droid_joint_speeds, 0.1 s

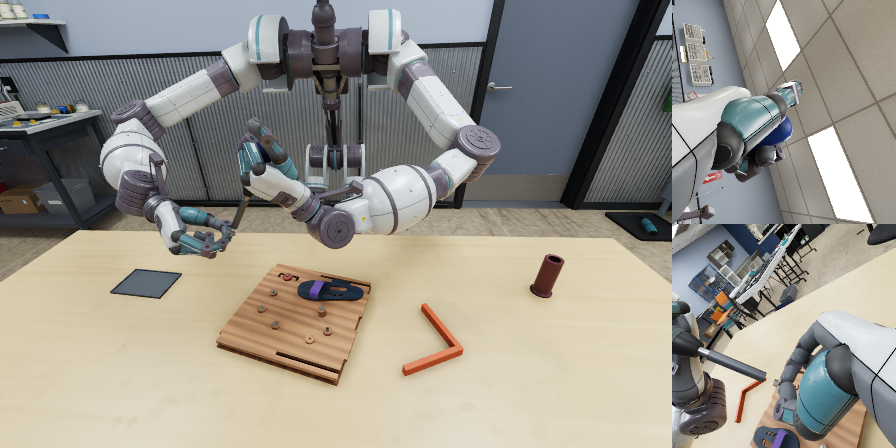R joints 74 58 -65 97 129 -27 18, 740 -140 208, -17 93 -32, 98 14 -13, 0, tips 24 49 133, 28 67 135, 9 55 79. L joints 81 28 -78 86 45 57 135, 706 -83 426, -46 -50 73, -87 42 -26, 0, tips 87 -117 98, 31 -42 88, 7 -42 72. Torso joints 471. Base. Camera 1233 127 550, -85 -9 -52, -8 100 -3

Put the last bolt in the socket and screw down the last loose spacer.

[0.03, 0.01, -0.01, 0.02, -0.02, 0.01, 0.04, 1.00, 0.000, 0.000, 0.000, 0.000, 0.000, 0.000, 0.000, 0.000, 0.000, 0.00, 0.00, 0.00, 0.01, 0.00, 0.00, 0.00, 1.00, 0.000, 0.000, 0.000, 0.000, 0.000, 0.000, 0.000, 0.000, 0.000, 0.000, 0.000, 0.000, 0.00]
